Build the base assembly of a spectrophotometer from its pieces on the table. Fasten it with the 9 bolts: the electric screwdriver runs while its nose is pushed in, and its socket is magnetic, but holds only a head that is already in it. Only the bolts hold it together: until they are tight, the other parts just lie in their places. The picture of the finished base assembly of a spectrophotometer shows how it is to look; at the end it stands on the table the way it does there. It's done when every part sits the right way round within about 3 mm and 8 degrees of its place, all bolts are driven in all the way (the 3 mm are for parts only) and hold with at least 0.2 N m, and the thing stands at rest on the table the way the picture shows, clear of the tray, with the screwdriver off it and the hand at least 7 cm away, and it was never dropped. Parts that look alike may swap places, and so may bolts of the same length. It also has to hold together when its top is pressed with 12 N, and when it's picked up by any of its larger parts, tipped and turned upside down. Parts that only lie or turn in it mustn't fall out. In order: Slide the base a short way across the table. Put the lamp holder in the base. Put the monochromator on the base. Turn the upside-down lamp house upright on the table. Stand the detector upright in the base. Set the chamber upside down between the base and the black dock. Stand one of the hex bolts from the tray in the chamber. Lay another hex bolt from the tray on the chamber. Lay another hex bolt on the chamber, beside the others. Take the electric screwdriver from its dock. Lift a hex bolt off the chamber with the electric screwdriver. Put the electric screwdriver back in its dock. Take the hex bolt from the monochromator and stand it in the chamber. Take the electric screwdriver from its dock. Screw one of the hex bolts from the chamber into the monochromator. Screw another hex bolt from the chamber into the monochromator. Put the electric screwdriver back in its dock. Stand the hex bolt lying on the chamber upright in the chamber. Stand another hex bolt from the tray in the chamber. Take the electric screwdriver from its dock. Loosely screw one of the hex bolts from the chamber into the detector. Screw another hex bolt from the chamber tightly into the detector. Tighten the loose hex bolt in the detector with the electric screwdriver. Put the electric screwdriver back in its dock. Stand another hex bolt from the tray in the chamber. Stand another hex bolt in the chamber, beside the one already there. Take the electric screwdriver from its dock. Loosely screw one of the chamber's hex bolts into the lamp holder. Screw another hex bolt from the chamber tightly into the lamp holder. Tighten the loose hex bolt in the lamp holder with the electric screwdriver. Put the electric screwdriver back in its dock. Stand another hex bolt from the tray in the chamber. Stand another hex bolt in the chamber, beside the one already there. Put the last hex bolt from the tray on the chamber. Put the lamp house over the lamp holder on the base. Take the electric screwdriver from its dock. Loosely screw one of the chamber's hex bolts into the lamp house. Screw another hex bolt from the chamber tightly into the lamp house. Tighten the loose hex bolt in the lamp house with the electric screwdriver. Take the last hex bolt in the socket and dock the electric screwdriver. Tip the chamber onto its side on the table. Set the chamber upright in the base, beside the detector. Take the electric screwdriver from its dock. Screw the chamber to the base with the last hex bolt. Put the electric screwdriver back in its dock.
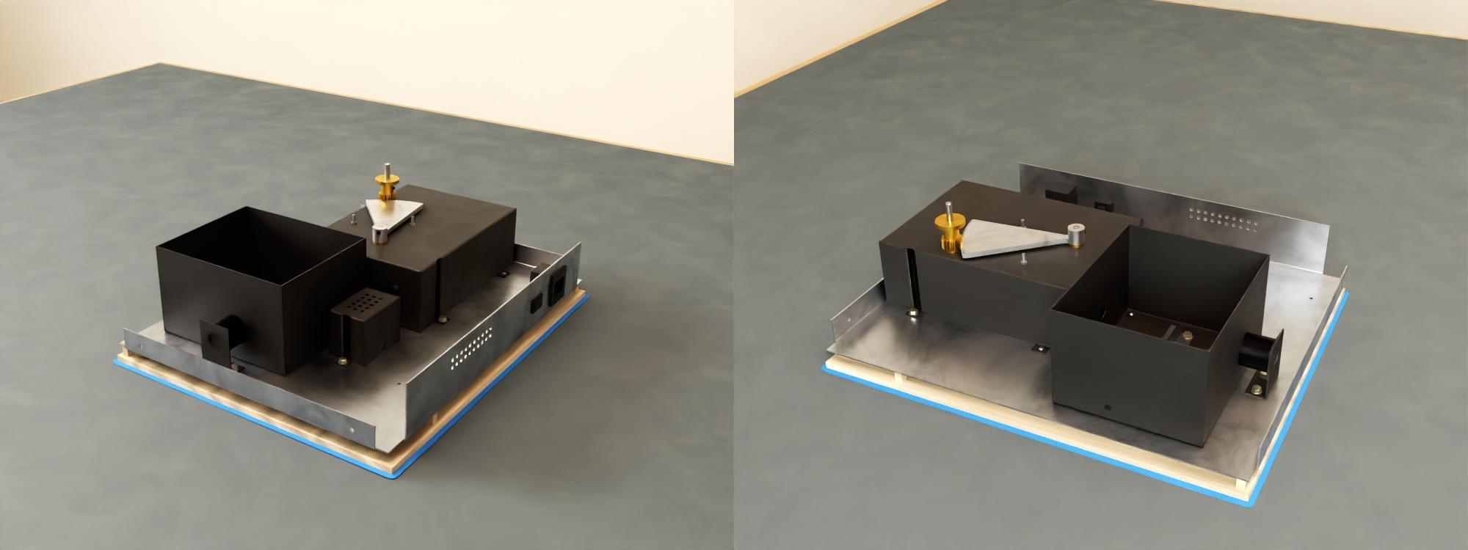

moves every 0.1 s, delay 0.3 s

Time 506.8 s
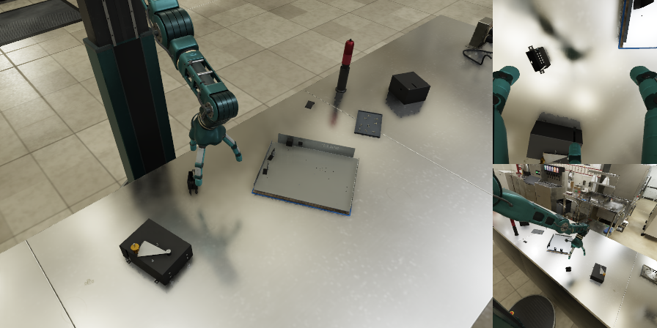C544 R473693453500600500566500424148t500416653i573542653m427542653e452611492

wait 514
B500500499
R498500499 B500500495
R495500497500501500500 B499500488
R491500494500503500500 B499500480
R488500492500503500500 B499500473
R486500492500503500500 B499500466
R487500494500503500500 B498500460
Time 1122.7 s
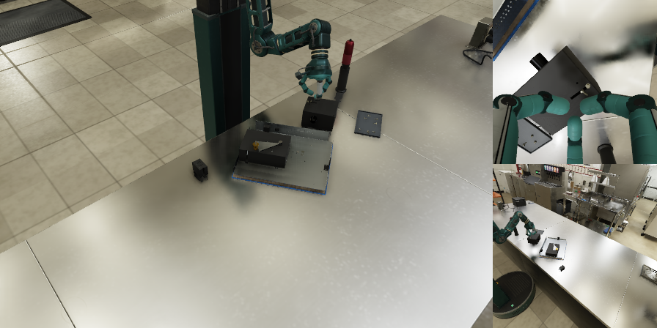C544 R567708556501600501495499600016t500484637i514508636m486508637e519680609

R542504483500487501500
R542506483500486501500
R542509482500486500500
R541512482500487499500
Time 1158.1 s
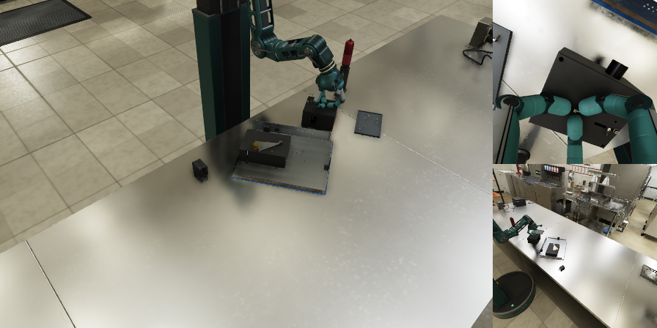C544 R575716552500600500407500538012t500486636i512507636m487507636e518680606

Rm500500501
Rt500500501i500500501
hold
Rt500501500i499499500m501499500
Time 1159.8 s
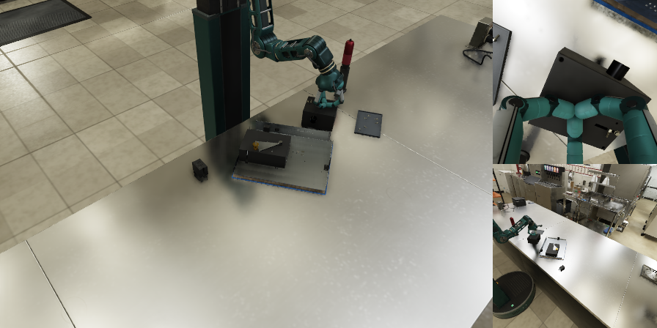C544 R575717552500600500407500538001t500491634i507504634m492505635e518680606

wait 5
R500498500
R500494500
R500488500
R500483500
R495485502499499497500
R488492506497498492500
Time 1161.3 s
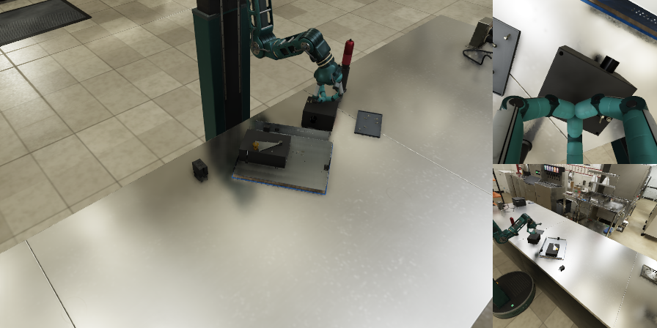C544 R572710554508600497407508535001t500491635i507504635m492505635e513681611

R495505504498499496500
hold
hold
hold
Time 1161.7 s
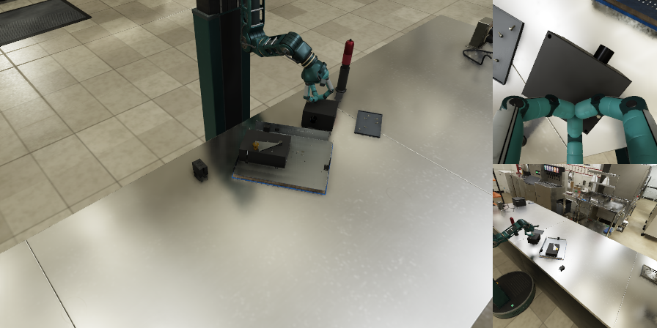C544 R567713557522597492408523531001t500492635i507504635m492505635e506681621

hold
Rm512494491
hold
hold
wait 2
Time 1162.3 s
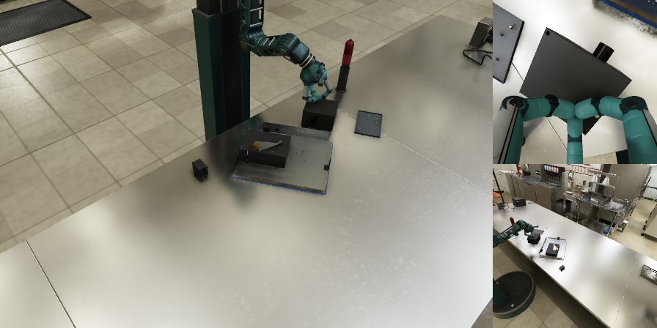C544 R567713557522597492408524532001t500492635i507504635m492505635e506681622

hold
R500503500
R500506499m512494490
R500507500
R500506500
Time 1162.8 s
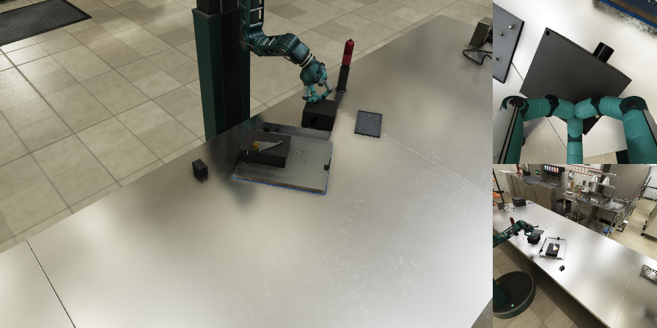C544 R567713557522597492408524532001t500491635i507504635m492505635e506681622

R500506501
R500506500t500507495m512494490
R500504500m512494490
hold
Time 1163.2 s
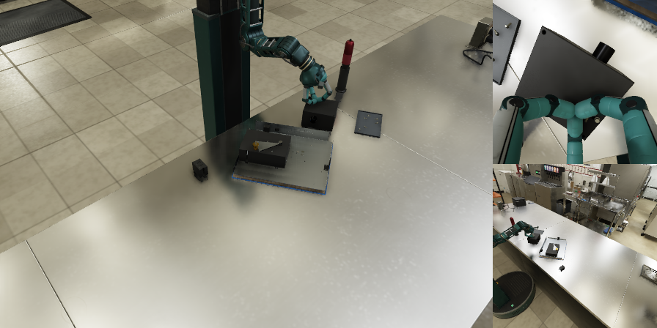C544 R567716557522597492408524532001t500491635i507504635m492505635e506681622

hold
hold
hold
hold
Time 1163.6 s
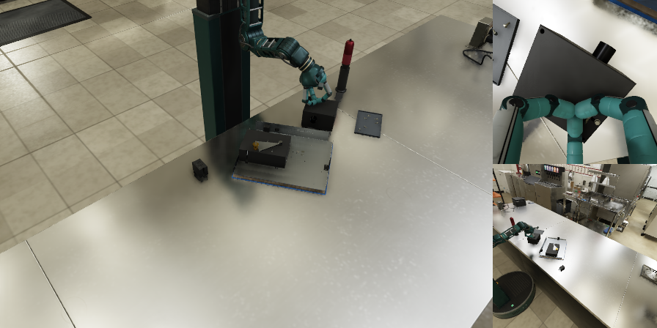C544 R567716557523597492408524532001t500491635i508504635m492505635e506681622

Ri488494491
Rt500504497i493496495m508496495
Rt500501499i499499499m501499499
Rt500499500i501500500m499500500
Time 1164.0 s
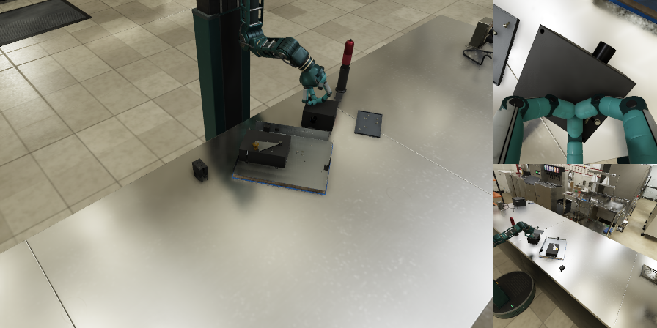C544 R567716557523597492408524532001t500491635i508504635m492505635e506681622

Rt500498500i502501500m498501500
Rt500498500
Rt500497500i503502501m497502501
Rt500497500i504502501m496502501
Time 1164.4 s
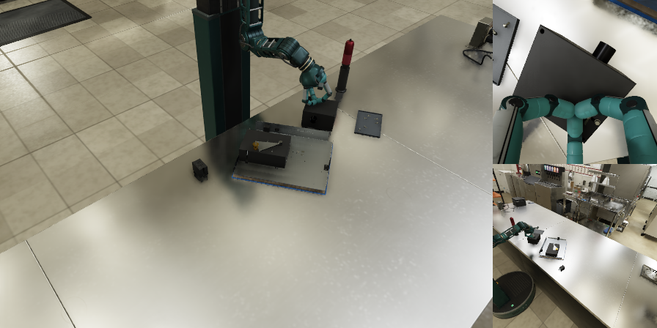C544 R567716557523597492408524532002t500490635i508504634m492505634e506681622

Rt500498500i505503502m496503502
Rm495503502
hold
Ri504502503m496502503
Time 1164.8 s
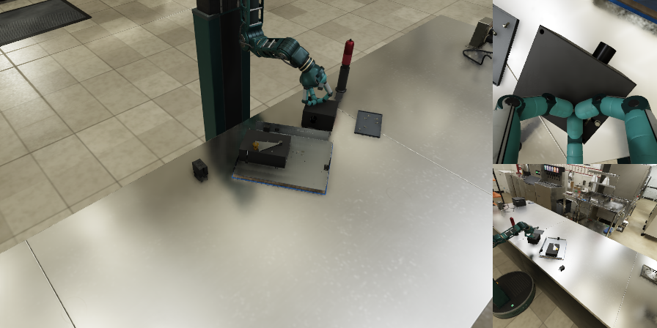C544 R567717557522597492408524532006t500487635i509505633m491505633e506681622

hold
R500501501i504502503m497502503
R500497501m496502503
R498491501m497502503
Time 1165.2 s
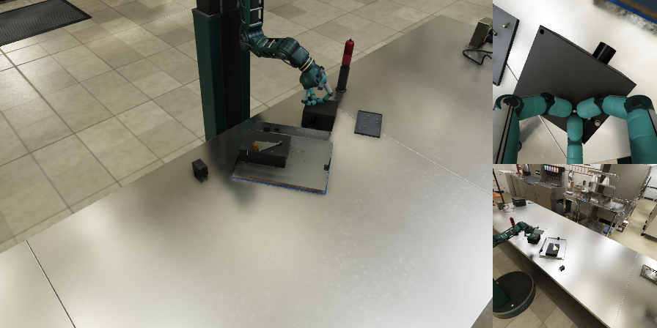C544 R567716557522597492408524532009t500487635i511506634m489506633e506681622

R496482501i501501501m499500501
R494480501t500499501i499500500m501499500
R496488501
R499497500t500499501
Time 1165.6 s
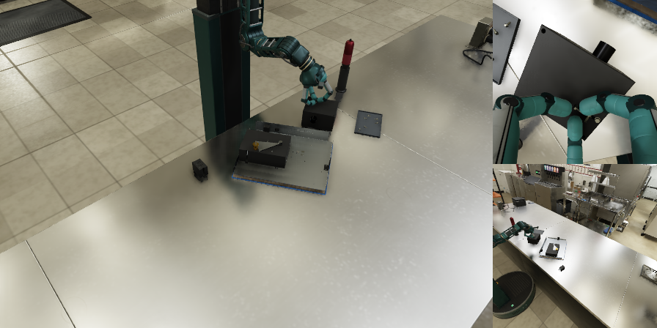C544 R567714558522597492408524532014t500487635i514508636m486508636e506681622

Rt500499501
hold
hold
hold
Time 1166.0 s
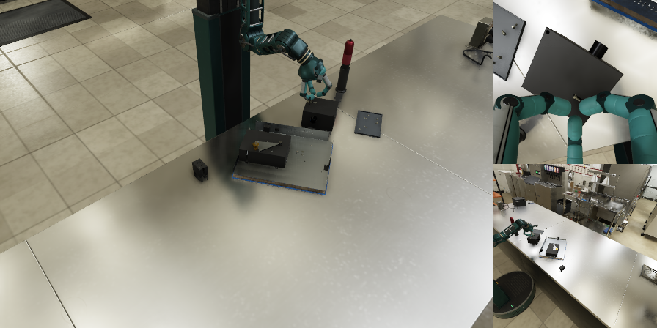C544 R565709558522597492408524532013t500486636i513508636m487508636e506681622

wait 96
R500502500
R501507500
R502511500
R503511500
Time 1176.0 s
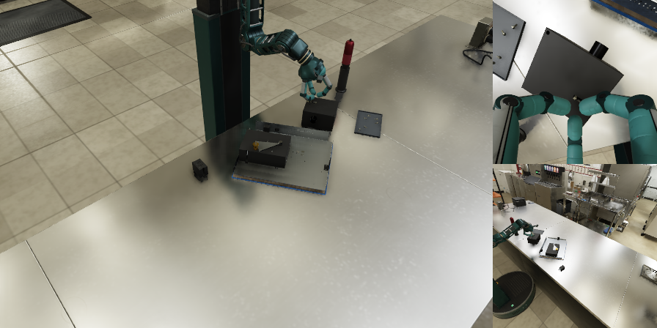C544 R565709558522597492408524532013t500485636i513508636m487508636e506681622

R502509500
R501507500
R501504500
hold
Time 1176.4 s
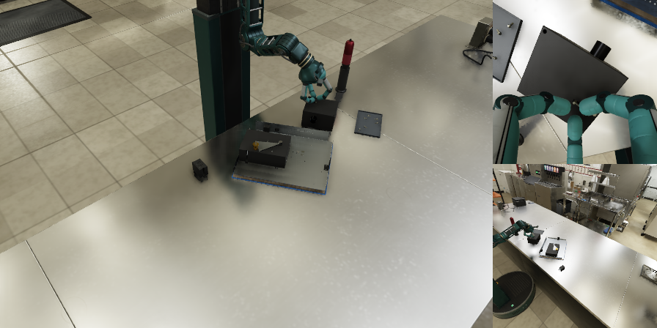C544 R566714558522597493408523532013t500485636i513508636m487508636e506681622

hold
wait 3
R501502499500499499500
R501503499t500502500i498499500m502499500
R501502499500500500500t500502499i498499499m502499499
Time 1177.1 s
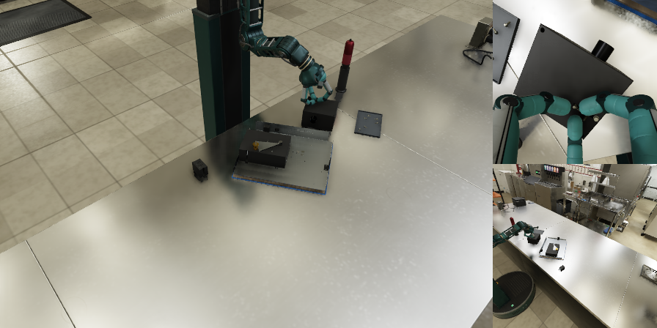C544 R567715558522597492408524532013t500485636i513508636m487508636e505681623

Rt500504498i496497497m505497497
Rt500505497i494496496m506496496
hold
R499500500t500503499m504498498
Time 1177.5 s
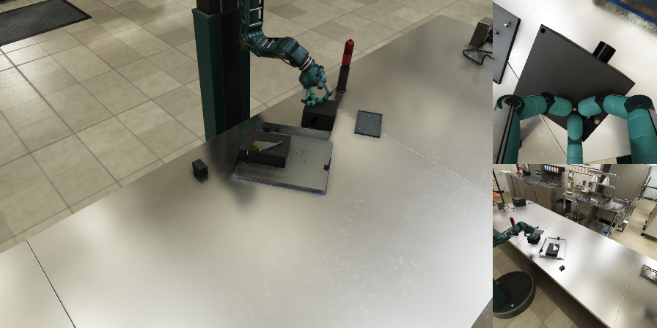C544 R567716557523597492408524531009t500487635i511506635m489506635e506681622

R499500499t500497503i503502503m497502503
hold
R500500498
hold
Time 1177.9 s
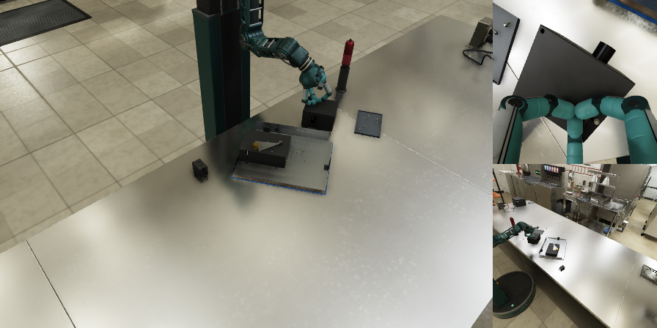C544 R567716557523597493408524531002t500491634i508505634m492504634e506681622

Ri501501501m499501501
hold
Ri501501502
Rm498501502
hold
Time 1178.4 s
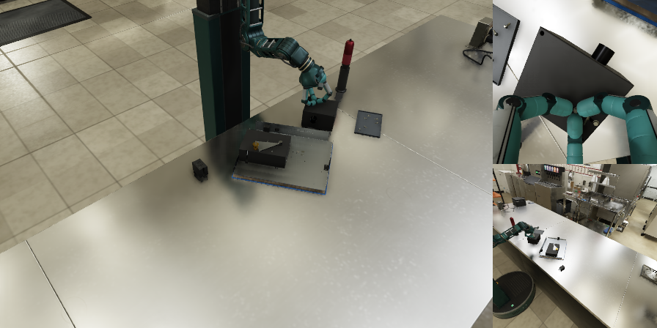C544 R567716557523597492408524531007t500488637i510506636m490506636e506681622

Rt500499500
R500501501t500497500i505503501m495503501
R500502502
R500499502i506503501m495503501
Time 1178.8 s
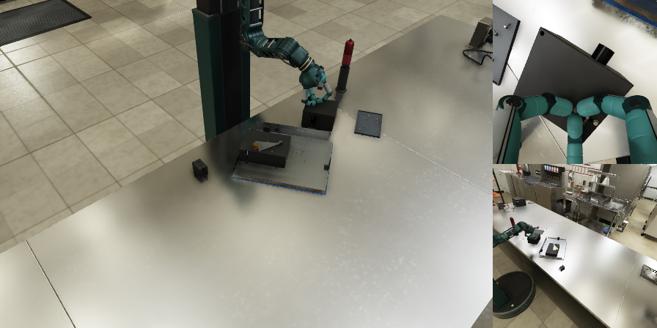C544 R567716557523597492408524531008t500487637i510506636m489506636e506681622

R500495501t500499500m496503502
R498488501m498501501
R495480502i499499500m501499500
R495482502m502499499
